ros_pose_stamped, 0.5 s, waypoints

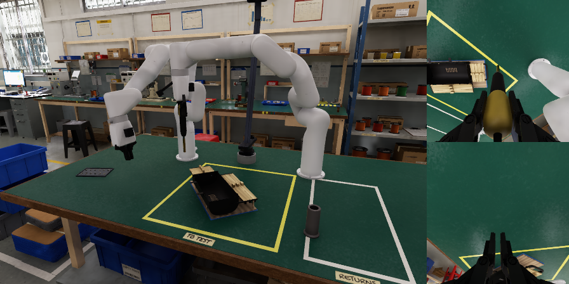R 409 -439 128, 3 20 -98, -98 18 1, 8. L 280 -221 317, -1 0 -100, -77 -64 0, 35. Camera 1280 342 530, -88 -37 -30, -38 92 -2
right_pose: {position: {x: 0.4088, y: -0.4386, z: 0.1279}, orientation: {x: -0.638, y: 0.764, z: 0.067, w: 0.074}}
right_gripper: {position: 0.0078}
left_pose: {position: {x: 0.2796, y: -0.2215, z: 0.3173}, orientation: {x: 0.905, y: -0.426, z: -0.004, w: 0.001}}
left_gripper: {position: 0.0347}

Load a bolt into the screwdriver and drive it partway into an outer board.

right_pose: {position: {x: 0.4167, y: -0.5263, z: 0.1146}, orientation: {x: -0.304, y: 0.945, z: 0.038, w: 0.113}}
right_gripper: {position: 0.0089}
left_pose: {position: {x: 0.2793, y: -0.2216, z: 0.3186}, orientation: {x: 0.905, y: -0.426, z: -0.003, w: 0.001}}
left_gripper: {position: 0.0000}
